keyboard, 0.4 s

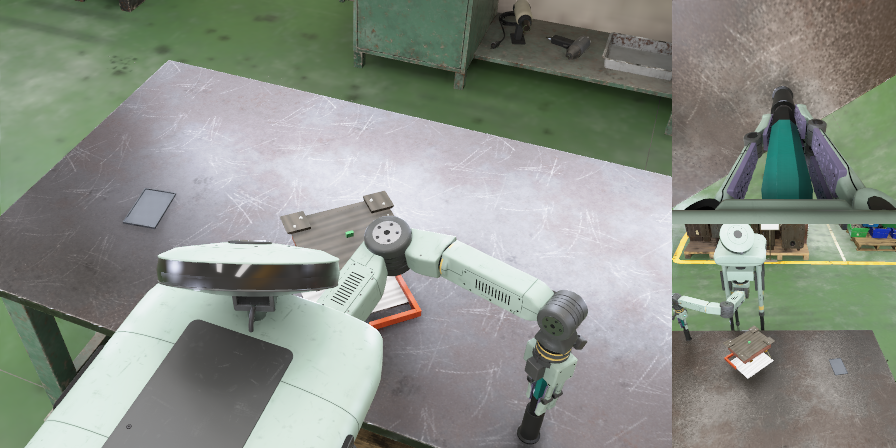R 388 1310 874, 0 100 -3, 52 -2 -85, 27. Base. Camera 1448, -1 69 73, 100 1 0

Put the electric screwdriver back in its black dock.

> f1 w1 z17
